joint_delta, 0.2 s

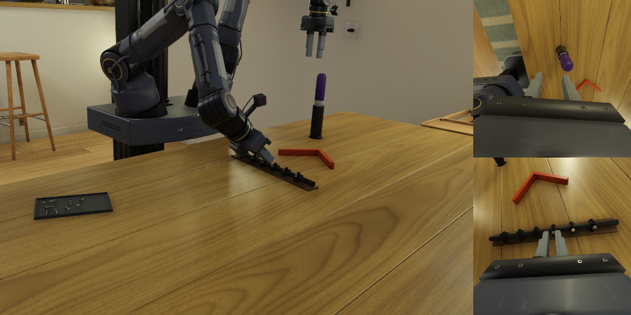R joints -17 63 -45 83 76 75 49, 557 -102 51, 7 76 -64, 98 -17 -10, 11. L joints -33 1 -41 98 -20 80 -105, 372 338 283, -1 -1 -100, 98 -18 -1, 38. Torso joints 455. Base. Camera 1264 -976 397, -65 70 -30, 72 69 5

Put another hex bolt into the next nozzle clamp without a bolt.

R494471464533479494500500 L500500500500500501501500 B500500500
